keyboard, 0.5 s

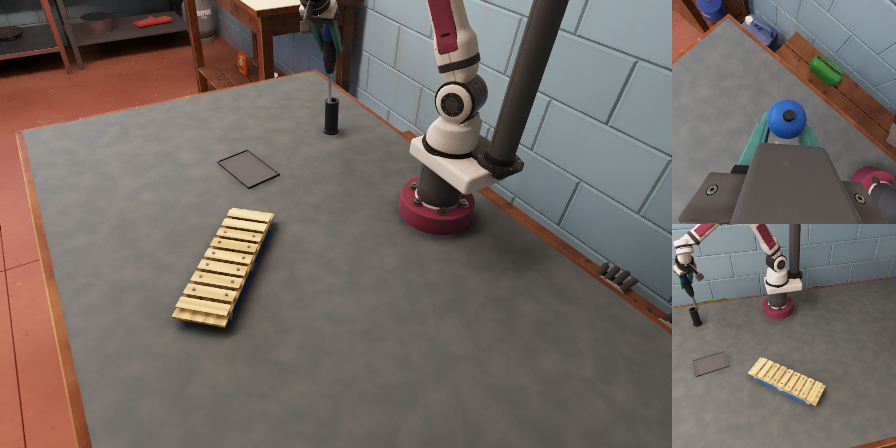R 3 430 1181, 24 86 45, 92 -6 -38, 35. Camera 685, 3 66 75, 100 -4 0

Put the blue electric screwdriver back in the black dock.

> d9 f4 w20 i4 e5 j1 x35
